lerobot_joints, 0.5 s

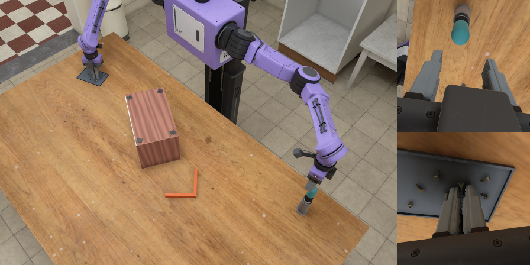R joints 98 78 44 100 -78 -52 -8, 429 -425 777, 11 10 -99, -68 73 0, 8. L joints 113 108 81 63 -59 -123 101, 231 784 1009, 0 -1 -100, 97 22 0, 56. Torso joints 784. Base. Camera 929 951 2122, -39 -44 -81, -74 67 0
{"right_j1.pos": 98.4, "right_j2.pos": 77.5, "right_j3.pos": 43.6, "right_j4.pos": 100.2, "right_j5.pos": -78.1, "right_j6.pos": -51.9, "right_j7.pos": -8.4, "right_grip.pos": 8, "left_j1.pos": 112.9, "left_j2.pos": 107.7, "left_j3.pos": 81.4, "left_j4.pos": 63.4, "left_j5.pos": -59.1, "left_j6.pos": -123.0, "left_j7.pos": 101.0, "left_grip.pos": 60, "t1.pos": 784.4, "forward.pos": 0.0, "left.pos": 0.0, "turn_left.pos": 0.0}

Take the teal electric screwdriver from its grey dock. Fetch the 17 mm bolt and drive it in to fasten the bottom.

{"right_j1.pos": 98.4, "right_j2.pos": 77.5, "right_j3.pos": 43.6, "right_j4.pos": 100.2, "right_j5.pos": -78.1, "right_j6.pos": -51.9, "right_j7.pos": -8.3, "right_grip.pos": 10, "left_j1.pos": 113.0, "left_j2.pos": 107.7, "left_j3.pos": 80.9, "left_j4.pos": 58.8, "left_j5.pos": -61.6, "left_j6.pos": -120.4, "left_j7.pos": 99.1, "left_grip.pos": 60, "t1.pos": 784.5, "forward.pos": 0.1, "left.pos": 0.0, "turn_left.pos": 0.0}
